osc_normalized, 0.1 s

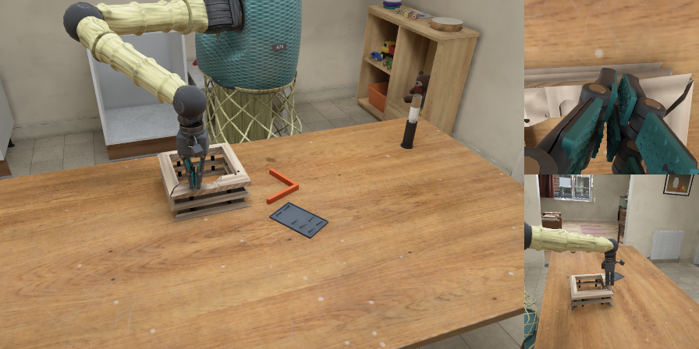R 696 -542 127, 5 -2 -100, -46 -89 0, 5. Base. Camera 1705 -862 816, -74 39 -54, 46 89 1

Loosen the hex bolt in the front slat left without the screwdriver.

[0.000, 0.000, 0.000, 0.000, 0.000, 0.000, 1.00, 0.000, 0.000, 0.000]
